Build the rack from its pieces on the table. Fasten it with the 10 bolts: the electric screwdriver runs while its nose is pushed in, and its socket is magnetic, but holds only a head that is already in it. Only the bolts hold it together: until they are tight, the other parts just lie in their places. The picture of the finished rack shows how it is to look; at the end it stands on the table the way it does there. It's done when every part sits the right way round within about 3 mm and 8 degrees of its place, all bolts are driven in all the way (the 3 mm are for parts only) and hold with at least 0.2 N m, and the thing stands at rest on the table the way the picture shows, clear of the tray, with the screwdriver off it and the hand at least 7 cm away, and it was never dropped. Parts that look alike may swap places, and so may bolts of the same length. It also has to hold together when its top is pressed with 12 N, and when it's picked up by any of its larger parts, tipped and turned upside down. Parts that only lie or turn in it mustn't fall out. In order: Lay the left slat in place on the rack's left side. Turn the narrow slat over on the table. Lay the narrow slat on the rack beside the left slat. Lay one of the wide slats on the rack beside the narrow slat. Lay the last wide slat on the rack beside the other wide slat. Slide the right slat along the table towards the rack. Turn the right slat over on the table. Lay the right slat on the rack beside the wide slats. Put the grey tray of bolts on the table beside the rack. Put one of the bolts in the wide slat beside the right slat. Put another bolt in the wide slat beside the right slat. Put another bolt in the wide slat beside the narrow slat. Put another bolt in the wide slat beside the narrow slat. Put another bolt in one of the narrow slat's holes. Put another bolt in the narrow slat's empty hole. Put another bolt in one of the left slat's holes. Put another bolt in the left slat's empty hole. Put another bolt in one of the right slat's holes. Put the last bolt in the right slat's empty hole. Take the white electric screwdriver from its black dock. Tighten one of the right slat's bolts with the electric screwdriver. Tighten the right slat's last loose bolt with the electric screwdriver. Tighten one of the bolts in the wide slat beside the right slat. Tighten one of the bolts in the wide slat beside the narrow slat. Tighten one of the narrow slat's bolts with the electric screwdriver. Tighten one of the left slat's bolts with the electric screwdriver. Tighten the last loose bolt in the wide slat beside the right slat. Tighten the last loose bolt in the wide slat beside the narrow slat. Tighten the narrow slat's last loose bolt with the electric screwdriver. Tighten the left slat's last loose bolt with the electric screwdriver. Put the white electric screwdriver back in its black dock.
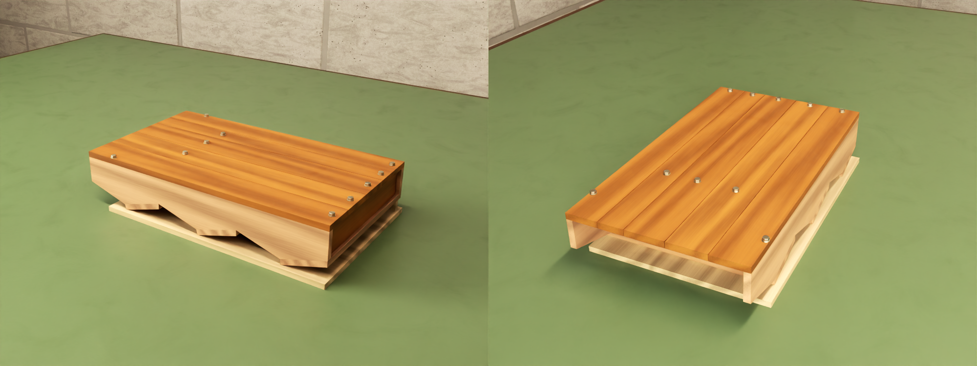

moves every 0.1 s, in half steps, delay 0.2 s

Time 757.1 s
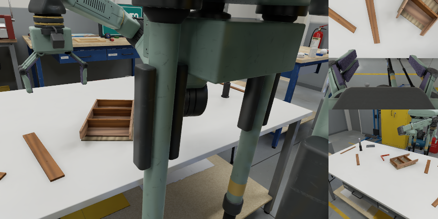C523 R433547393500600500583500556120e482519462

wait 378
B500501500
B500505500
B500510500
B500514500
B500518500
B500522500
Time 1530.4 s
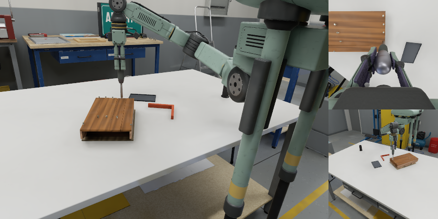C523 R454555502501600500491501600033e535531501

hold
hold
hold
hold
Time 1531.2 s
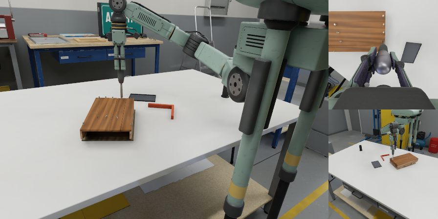C523 R454555502501600500491501600033e535531501

hold
hold
hold
hold
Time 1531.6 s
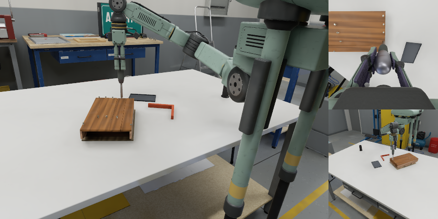C523 R454555502501600500491501600033e535531501

hold
hold
hold
hold
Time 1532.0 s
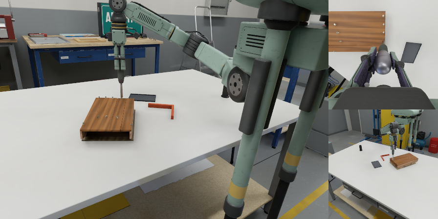C523 R454555502501600500491501600033e535531501

hold
R500500500
R500496500
R502496502
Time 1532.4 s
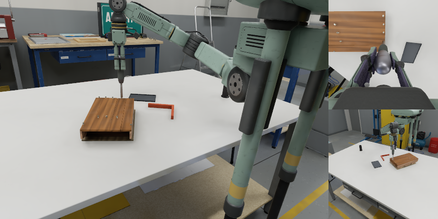C523 R454555502501600500491501600033e535531501

R504496502500500504500
R506498503
hold
R500500500
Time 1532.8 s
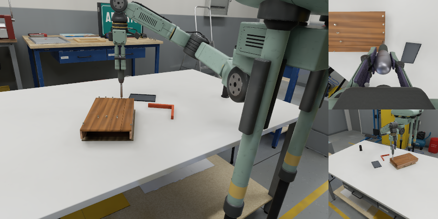C523 R455555503499600499491501600033e537532501

R500502500
R500502500
hold
hold
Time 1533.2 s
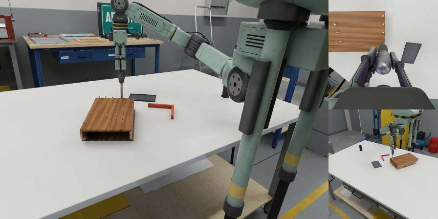C523 R455555503500600499491501600033e537532501

hold
hold
hold
hold
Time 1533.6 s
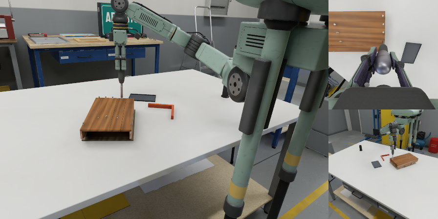C523 R455555503500600499491501600033e537532501

hold
hold
hold
hold
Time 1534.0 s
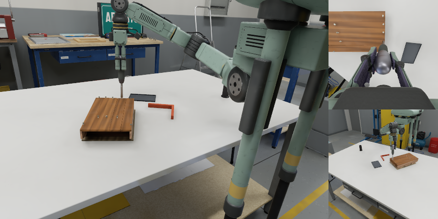C523 R455555503500600499491501600033e537532501

hold
hold
hold
hold
